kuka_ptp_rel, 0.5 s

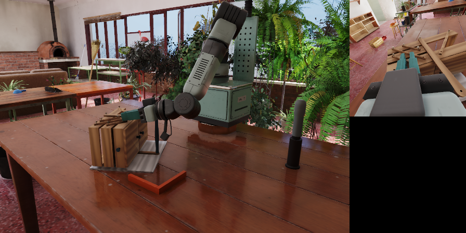R joints -44 67 -26 95 112 -59 -26, 546 -12 937, 43 -88 -22, -90 -43 -2, 12. Camera 1039 683 1165, -70 -66 -27, -68 73 -1

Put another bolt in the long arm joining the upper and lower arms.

PTP_REL {A1 -0.48, A2 -4.25, A3 -0.50, A4 2.53, A5 -0.75, A6 -0.46, A7 -1.61}
